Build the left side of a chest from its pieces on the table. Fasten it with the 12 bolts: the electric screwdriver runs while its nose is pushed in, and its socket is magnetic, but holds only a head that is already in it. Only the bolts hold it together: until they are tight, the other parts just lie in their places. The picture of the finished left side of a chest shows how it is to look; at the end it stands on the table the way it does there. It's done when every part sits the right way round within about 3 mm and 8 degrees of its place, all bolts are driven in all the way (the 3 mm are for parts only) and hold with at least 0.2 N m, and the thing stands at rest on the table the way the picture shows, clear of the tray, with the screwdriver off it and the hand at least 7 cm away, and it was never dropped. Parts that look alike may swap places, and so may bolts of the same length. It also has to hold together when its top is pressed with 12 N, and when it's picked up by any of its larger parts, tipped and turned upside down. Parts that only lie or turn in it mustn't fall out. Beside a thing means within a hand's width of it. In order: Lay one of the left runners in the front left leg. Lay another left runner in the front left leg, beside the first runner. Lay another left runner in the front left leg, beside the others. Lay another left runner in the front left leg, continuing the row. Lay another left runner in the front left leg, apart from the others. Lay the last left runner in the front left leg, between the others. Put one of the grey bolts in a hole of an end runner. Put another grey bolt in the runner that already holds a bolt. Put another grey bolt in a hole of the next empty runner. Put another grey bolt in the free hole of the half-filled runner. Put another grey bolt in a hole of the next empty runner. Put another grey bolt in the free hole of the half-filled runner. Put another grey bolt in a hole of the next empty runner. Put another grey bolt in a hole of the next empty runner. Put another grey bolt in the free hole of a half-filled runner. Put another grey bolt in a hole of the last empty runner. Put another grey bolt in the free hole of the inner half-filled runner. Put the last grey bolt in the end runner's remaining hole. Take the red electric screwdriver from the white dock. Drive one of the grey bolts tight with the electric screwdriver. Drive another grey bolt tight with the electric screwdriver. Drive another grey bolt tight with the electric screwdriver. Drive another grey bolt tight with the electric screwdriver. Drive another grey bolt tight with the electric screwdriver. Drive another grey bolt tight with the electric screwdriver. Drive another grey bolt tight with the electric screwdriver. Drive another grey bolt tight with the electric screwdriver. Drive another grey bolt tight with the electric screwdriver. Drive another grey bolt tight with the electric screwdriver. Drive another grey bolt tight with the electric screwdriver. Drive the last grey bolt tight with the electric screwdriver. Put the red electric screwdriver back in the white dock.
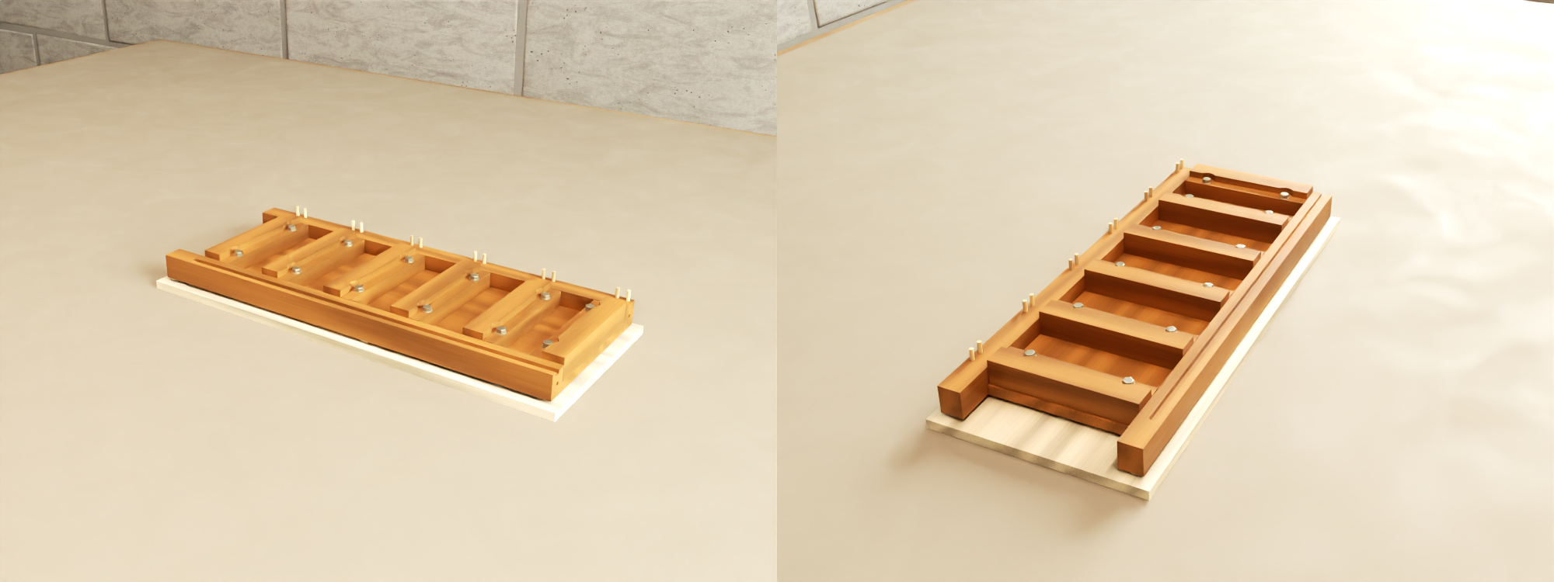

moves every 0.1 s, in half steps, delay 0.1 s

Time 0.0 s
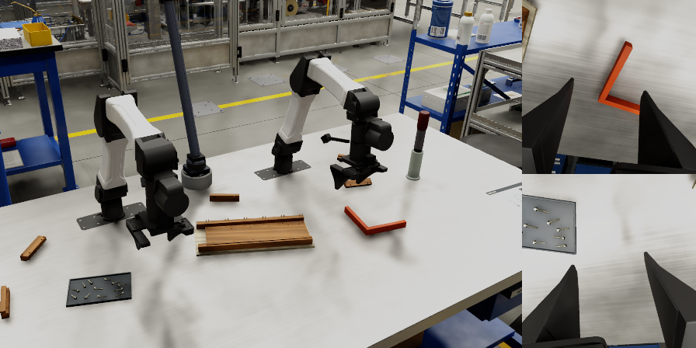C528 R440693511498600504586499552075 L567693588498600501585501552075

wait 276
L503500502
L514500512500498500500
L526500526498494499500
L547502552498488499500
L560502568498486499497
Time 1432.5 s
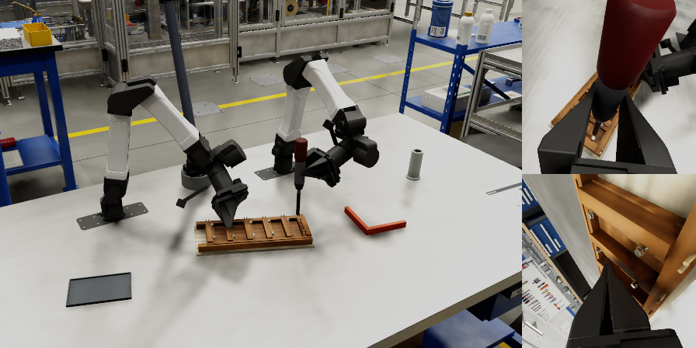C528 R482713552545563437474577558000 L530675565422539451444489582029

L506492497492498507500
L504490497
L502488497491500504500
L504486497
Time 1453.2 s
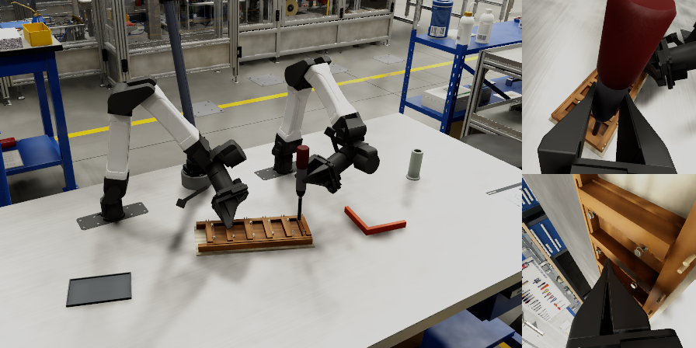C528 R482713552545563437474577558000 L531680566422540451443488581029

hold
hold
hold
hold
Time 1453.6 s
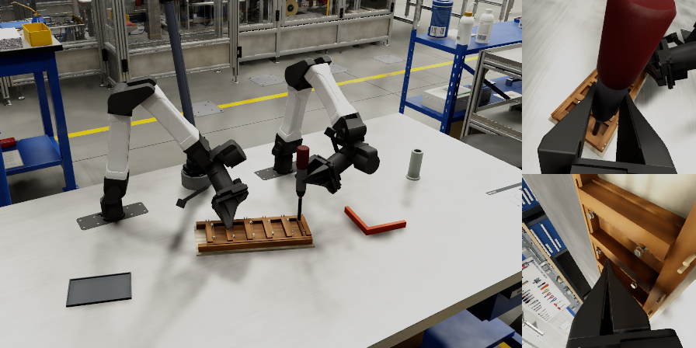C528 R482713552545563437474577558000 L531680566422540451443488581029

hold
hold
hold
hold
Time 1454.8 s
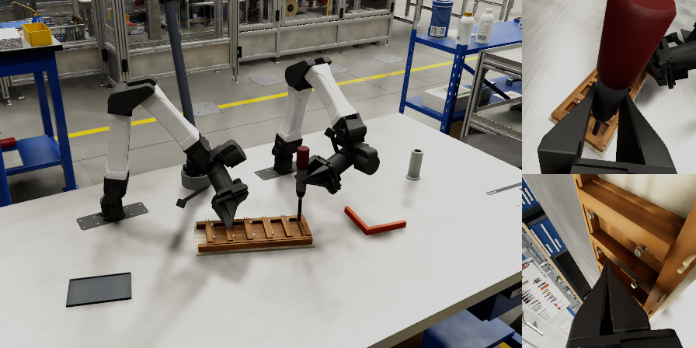C528 R482713552545563436474577558000 L531681565422540451443488581029

hold
hold
hold
hold
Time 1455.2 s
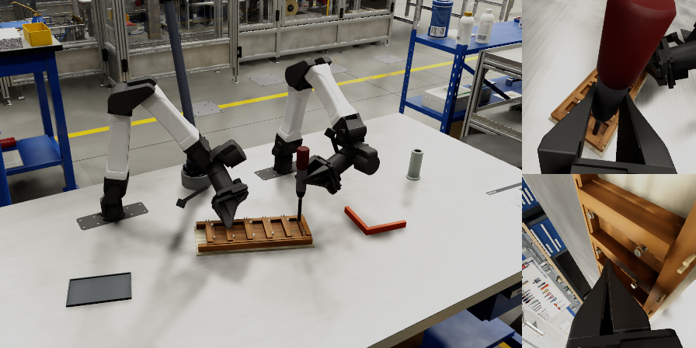C528 R482713552545563436474577558000 L531681565422540451443488581029

hold
hold
hold
hold
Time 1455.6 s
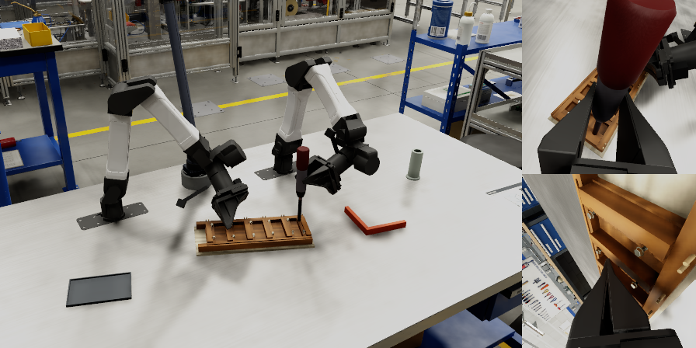C528 R482713552545563436474577558000 L531681565422540451443488581029

hold
hold
hold
hold
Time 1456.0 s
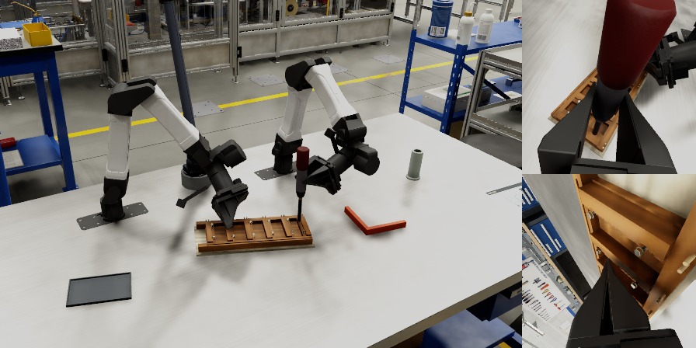C528 R482713552545563436474577558000 L531681565422540452443488581029

hold
hold
hold
hold
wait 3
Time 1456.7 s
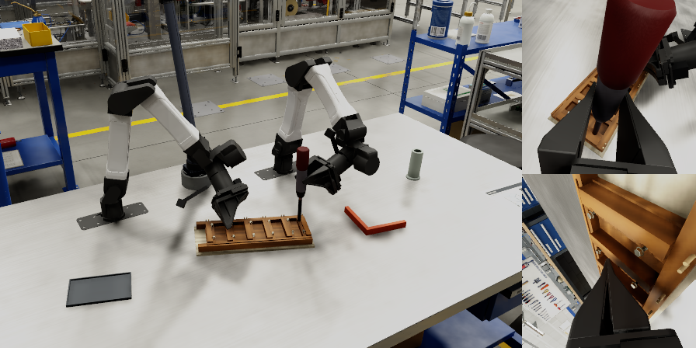C528 R482713552545563436474577558000 L531681565422540452443488581029

hold
hold
hold
hold
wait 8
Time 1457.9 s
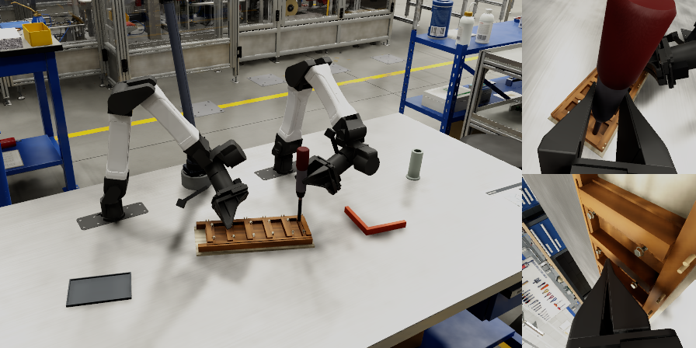C528 R482713552545563436474577558000 L531681565422540452443488581029

hold
hold
hold
hold
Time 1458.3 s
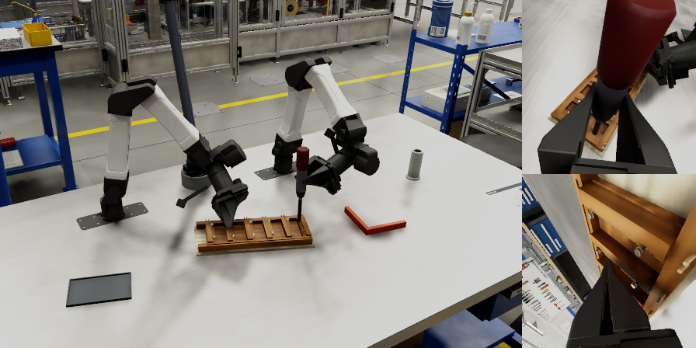C528 R482713552545563436474577558000 L531681565422540452443488581029

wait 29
L506592517
L507588516
L504578514521504475500
L504564509516502479500
L502548508512502484500
L502532505507502488500
L499518502502502492500
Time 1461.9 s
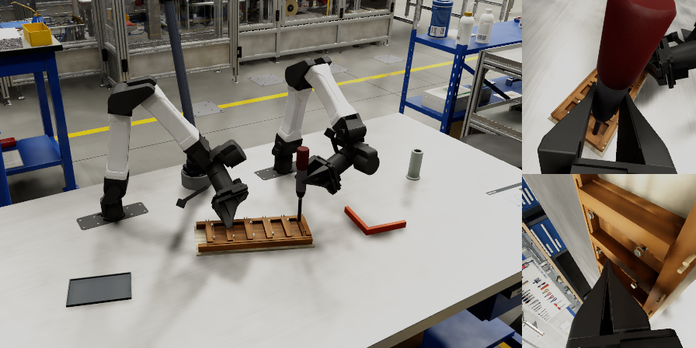C528 R482713552545563436474577558000 L531680566422539451443488581029

L498504499499502497500
L497490498496502500500
L497476498491502504500
L496462495486502508500
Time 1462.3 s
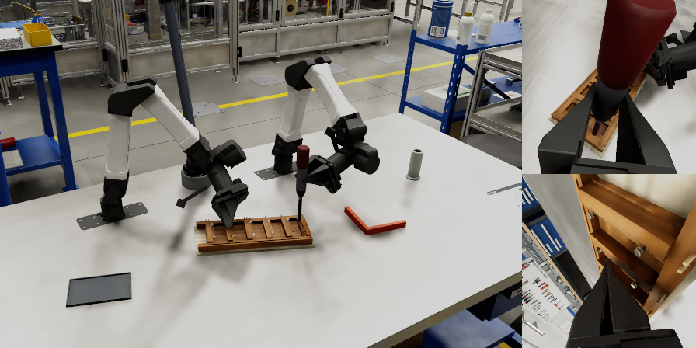C528 R482713552545563436474577558000 L531680566422538450443489581029

L496450495484500512500
L497438494480500514500
L494428494479500518500
L496416495475500520500
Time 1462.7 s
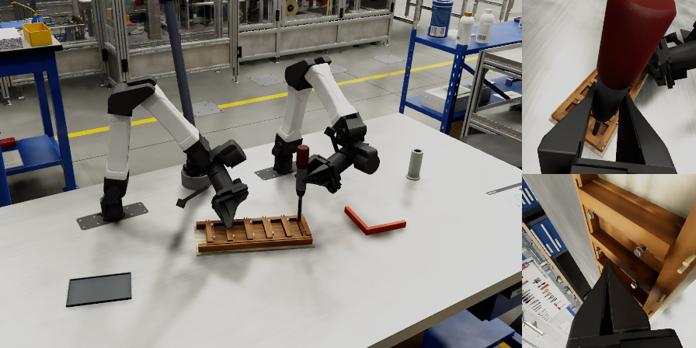C528 R482713552545563436474577558000 L531679566422538450443489581029

L494406494474500522500
L493400496471502523500
L494412499479502518500
L496430500485500510500
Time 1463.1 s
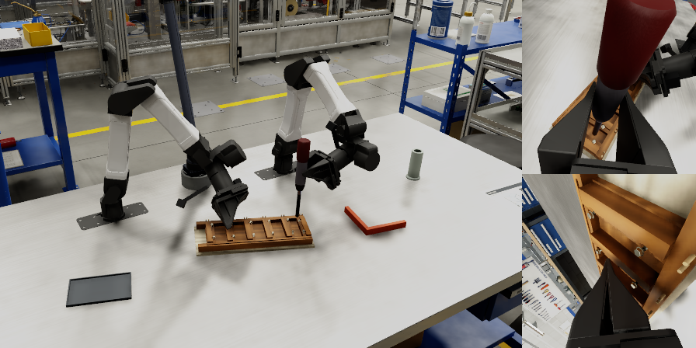C528 R482713552545563436474577558000 L531672565420531448443491582029

L497440501490500506500
L497450501493500505500
L496456500495502502500
L500464491496502500500
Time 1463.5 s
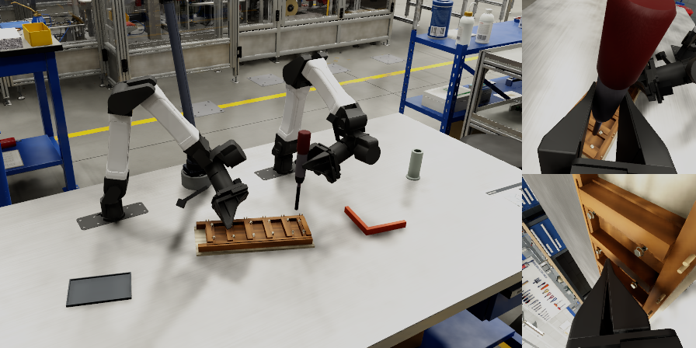C528 R482713552545563436474577558000 L530669565420532449443490582029

L503470479498504499500
L505476462496504503500
L503476449494504503500
L501476441490506506500
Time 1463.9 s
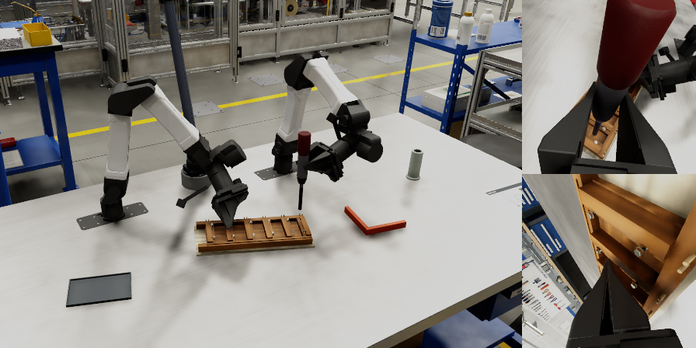C528 R482713552545563436474577558000 L531669561421539453445488582029

L500474443
L499478453489504508500
L497480469487502507500
L498478478
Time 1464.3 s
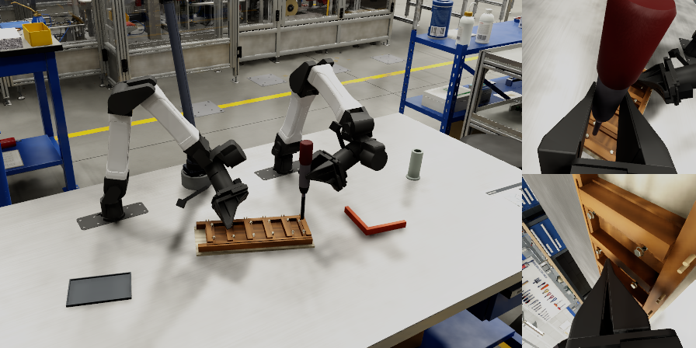C528 R482713552545563436474577558000 L532671552420539455447488584029

L500474488
L498472495
L496470495489502508500
hold
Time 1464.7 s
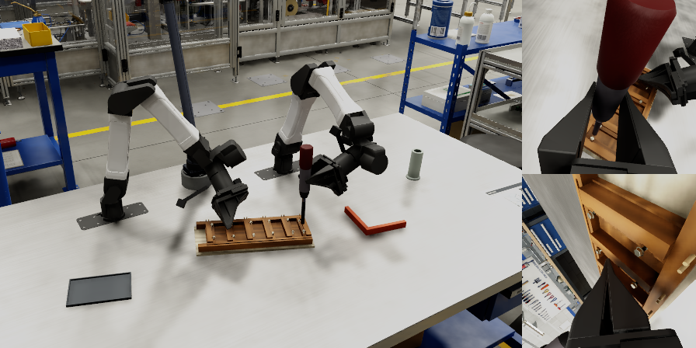C528 R482713552545563436474577558000 L532672550420539455447489584029

hold
hold
hold
hold
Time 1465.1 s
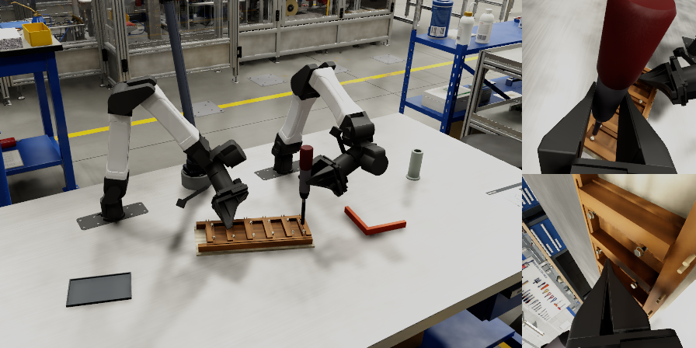C528 R482713552545563436474577558000 L532673550420539455447489584029

hold
hold
hold
hold
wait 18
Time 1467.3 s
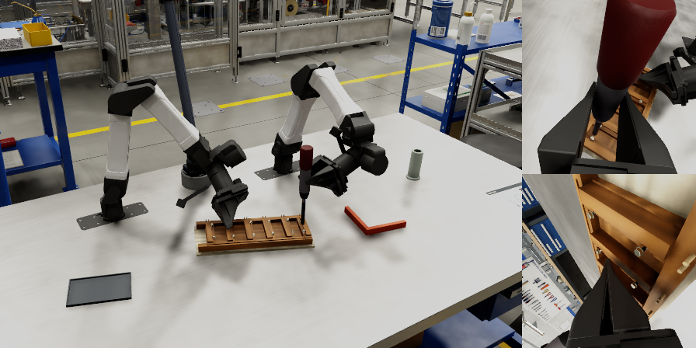C528 R482713552545563436474577558000 L532673550420539455447489584029

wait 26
L499468497
L501472498
L498476499488500509500
L501480498
L504484497
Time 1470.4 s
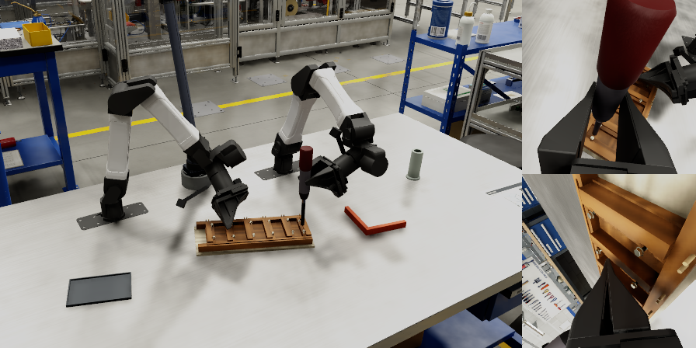C528 R482713552545563436474577558000 L532674550420539455447489584029

L506484497
L506484497489500508500
L504486497
L501484498492500507500
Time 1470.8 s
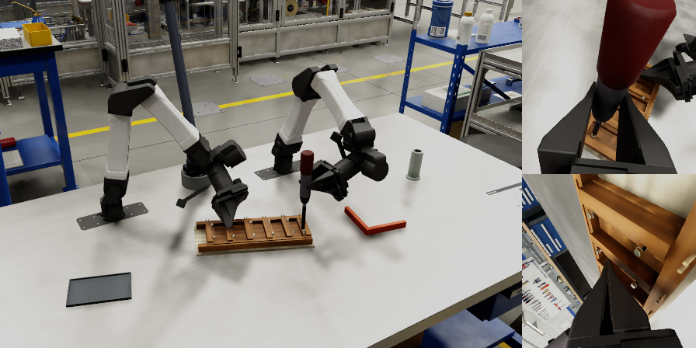C528 R482713552545563436474577558000 L533677550420539455447489584029

L501480498
L505478498
L508476498
L510476499
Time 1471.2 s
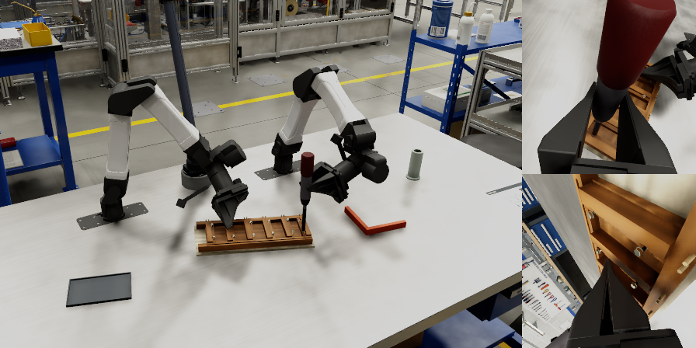C528 R482713552545563436474577558000 L534678551420539455448489584029

L510474499
L512476500
L512476500
L506476501
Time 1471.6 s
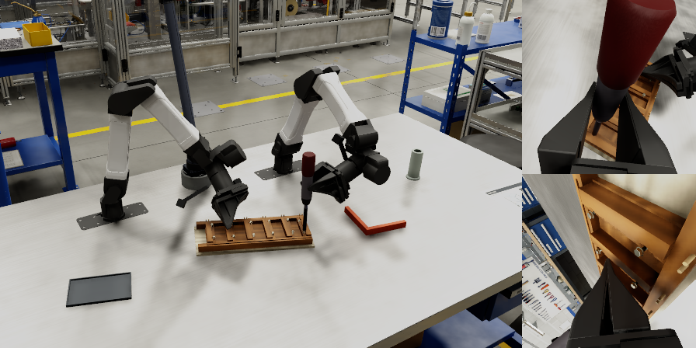C528 R482713552545563436474577558000 L535677551419538455448489585029

L498474499491500504500
L494474499
L494476499
L490476497
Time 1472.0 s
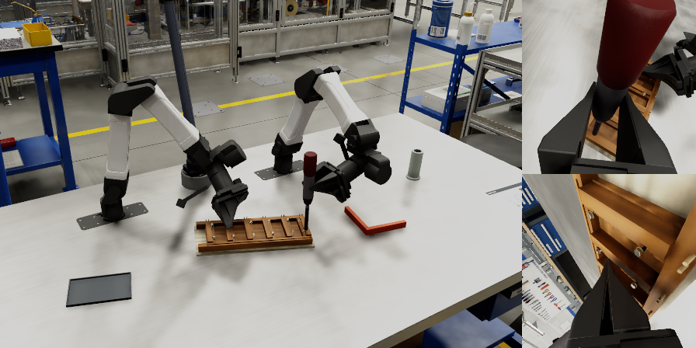C528 R482713552545563436474577558000 L535677551419539455448489585029

L489476496
L489476496494500503500
L490478497
L490478497
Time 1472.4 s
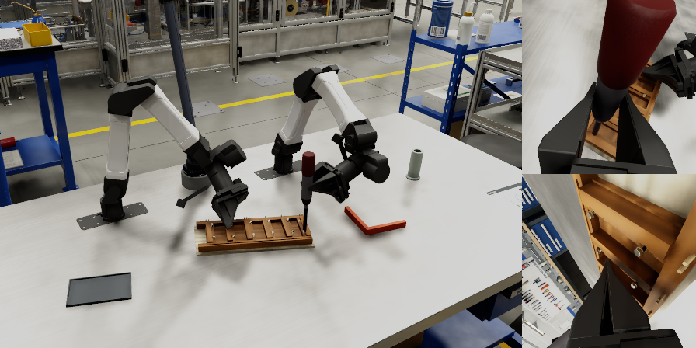C528 R482713552545563436474577558000 L533677551420539455447489584029

L490480497494500503500
L489482496
L489480496494500503500
L488482498494502503500
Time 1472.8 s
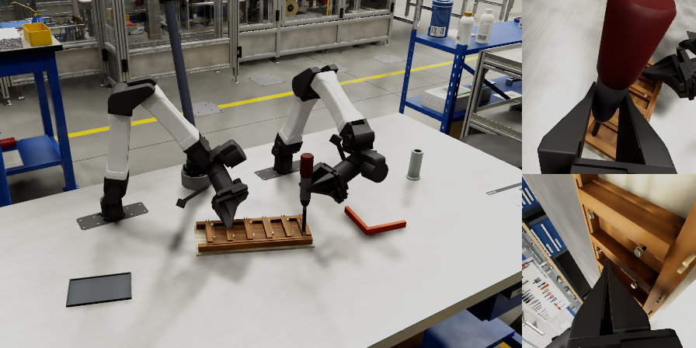C528 R482713552545563436474577558000 L533678551420540455447489584029

L488482498
L488482498494502503500
hold
hold
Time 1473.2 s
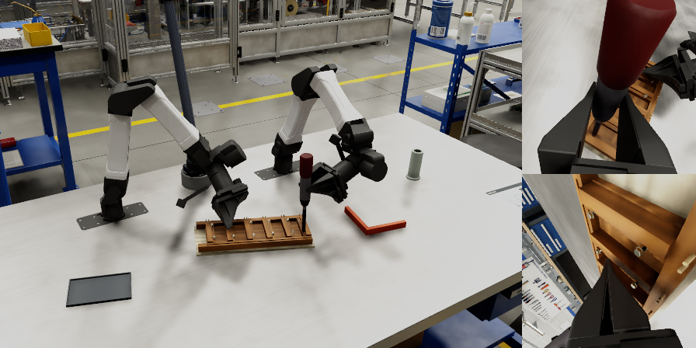C528 R482713552545563436474577558000 L532678550421541454446490584029

hold
hold
hold
hold
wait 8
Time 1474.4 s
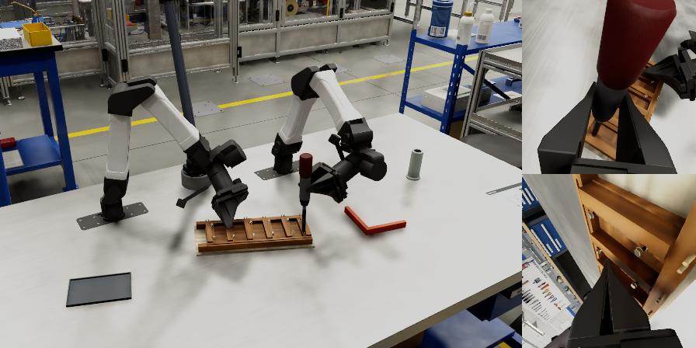C528 R482713552545563436474577558000 L532679550421541454446490584029

hold
hold
hold
hold
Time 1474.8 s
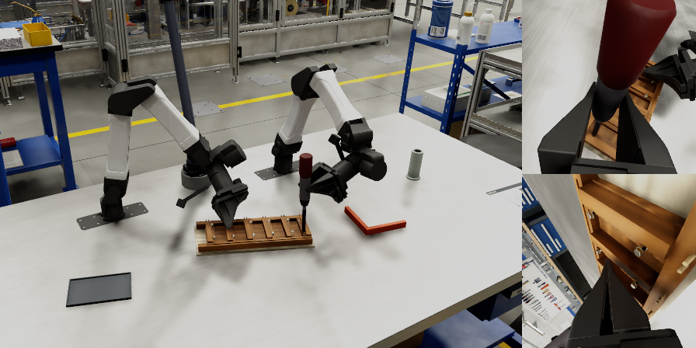C528 R482713552545563436474577558000 L532679550421541454446490584029

hold
hold
hold
hold
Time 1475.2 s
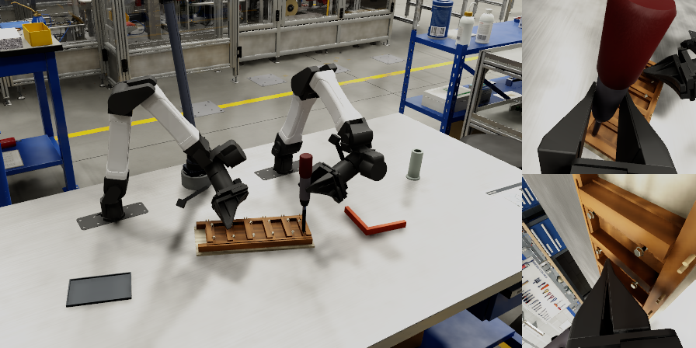C528 R482713552545563436474577558000 L532679550421541454446490584029

hold
hold
hold
hold
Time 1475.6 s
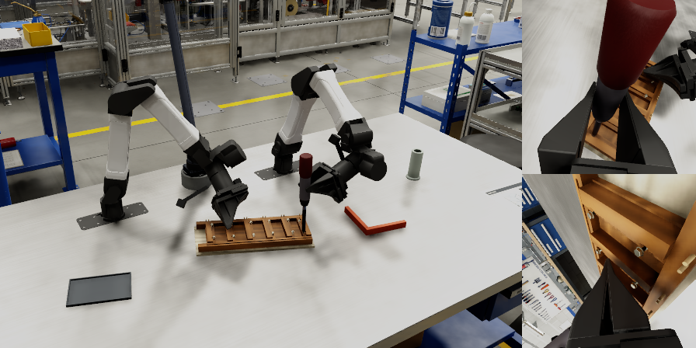C528 R482713552545563436474577558000 L532679550421541454446490584029

hold
hold
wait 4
L497486498
L503490499495502504500
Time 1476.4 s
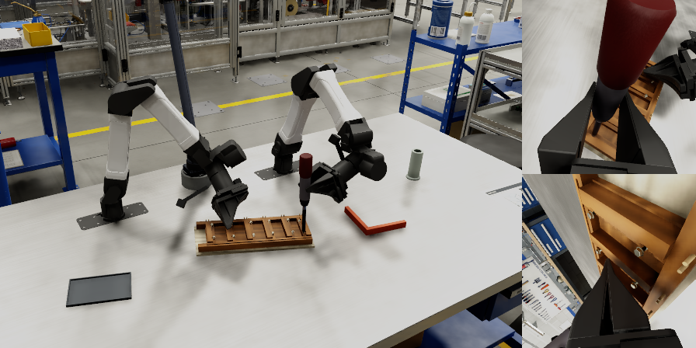C528 R482713552545563436474577558000 L532679551421541455446490584029

L507498499498502503500
L507508499501502503500
L509522500503500499500
L511538501507500495500
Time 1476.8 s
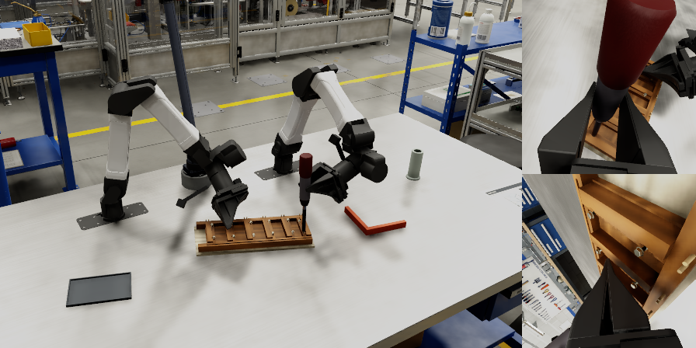C528 R482713552545563436474577558000 L533679551420541455447490584029

L511554504511500492500
L509572508514500487500
L510584510518500485500
L509596512522502481500
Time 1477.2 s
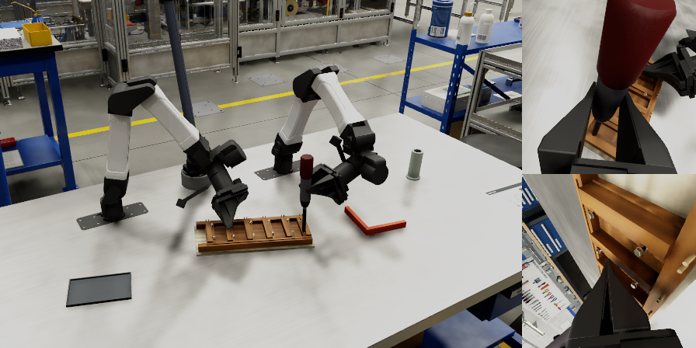C528 R482713552545563436474577558000 L534680551420540455447489584029

L508606514524502477500
L510614515525502475500
L510618515528504475500
L512618516
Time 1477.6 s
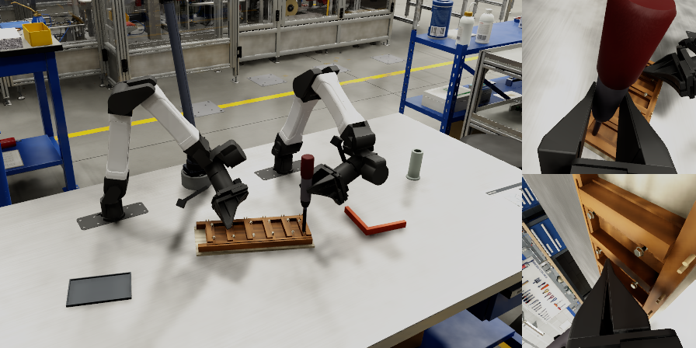C528 R482713552545563436474577558000 L534680551420540455447489584029

hold
hold
hold
hold
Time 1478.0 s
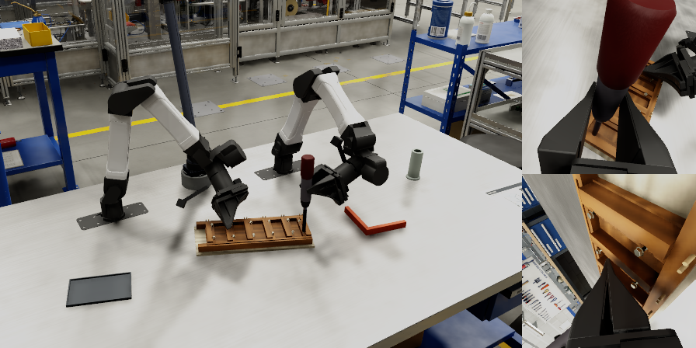C528 R482713552545563436474577558000 L534680551420540455447489584029

hold
hold
hold
hold
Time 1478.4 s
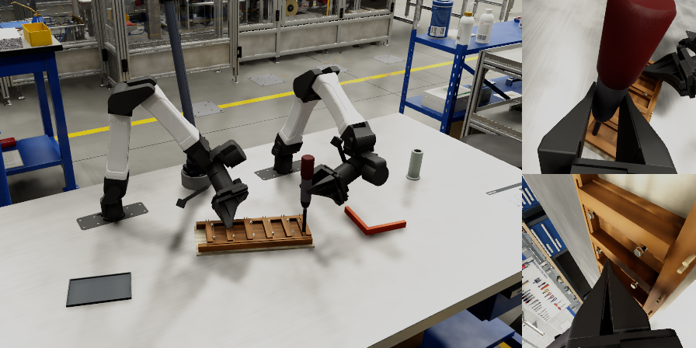C528 R482713552545563436474577558000 L534680551420540455447489584029

hold
hold
hold
hold
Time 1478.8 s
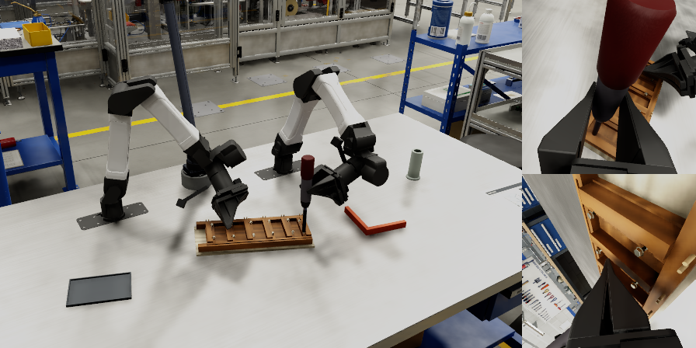C528 R482713552545563436474577558000 L534680551420540455447489584029

hold
hold
hold
hold
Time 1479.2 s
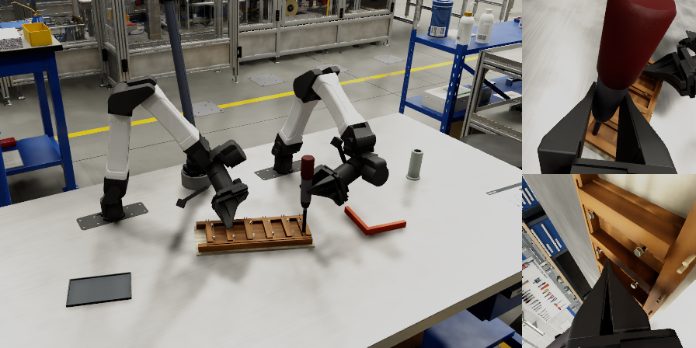C528 R482713552545563436474577558000 L534680551420540456447489584029

hold
hold
hold
hold
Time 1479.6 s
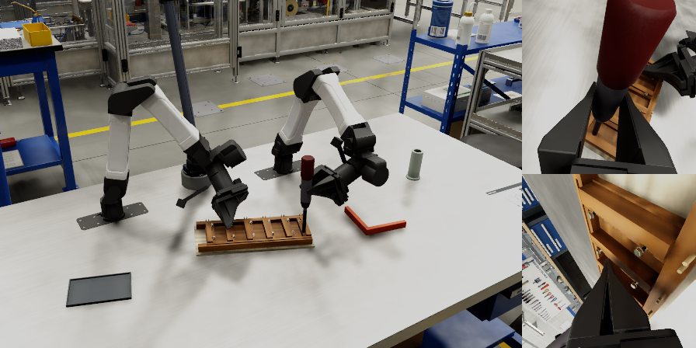C528 R482713552545563436474577558000 L534681551420540456447489584029

hold
hold
hold
hold
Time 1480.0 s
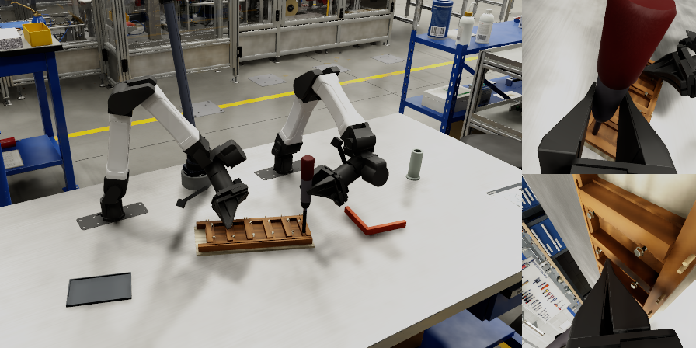C528 R482713552545563436474577558000 L534681551420540456447489584029

hold
hold
hold
hold
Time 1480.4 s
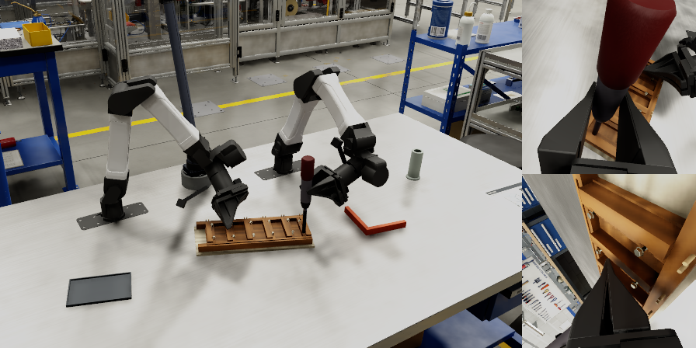C528 R482713552545563436474577558000 L534681551420540456447489584029

hold
hold
hold
hold
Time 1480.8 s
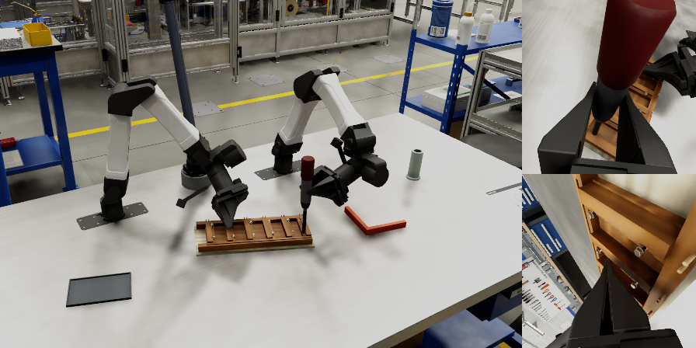C528 R482713552545563436474577558000 L534681551420540456447488584029

hold
hold
hold
hold
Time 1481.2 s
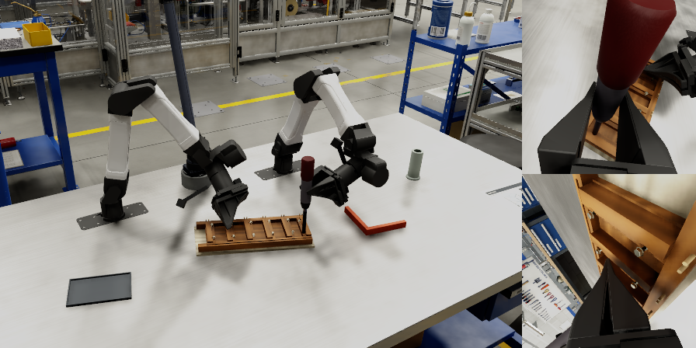C528 R482713552545563436474577558000 L534681551420540456447488584029

hold
hold
hold
hold
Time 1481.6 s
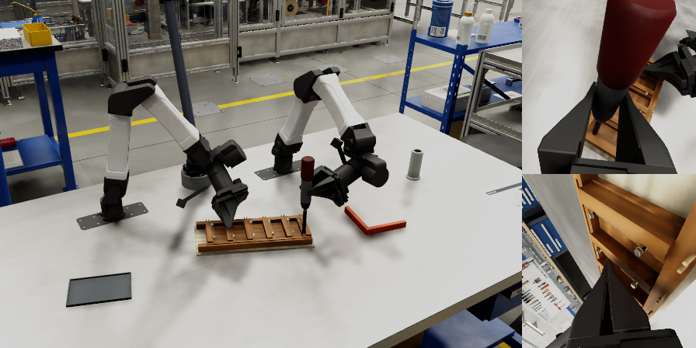C528 R482713552545563436474577558000 L534681551420540456447488584029

hold
hold
hold
hold
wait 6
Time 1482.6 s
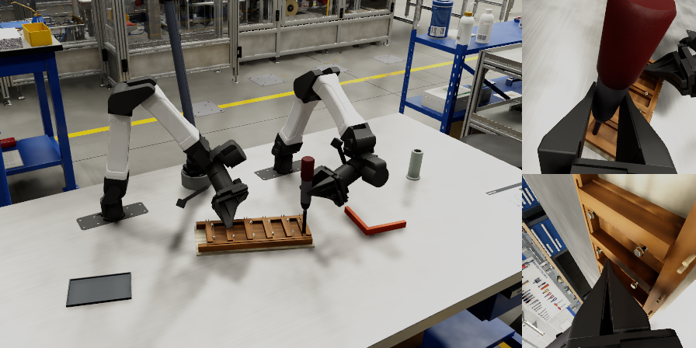C528 R482713552545563436474577558000 L534681551420540456447488584029

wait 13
L509604517525504473500
L508598514
L505584512520504477500
L507568508515502481500
L503550506511502485500
L503532504508500491500
L502518501503500495500
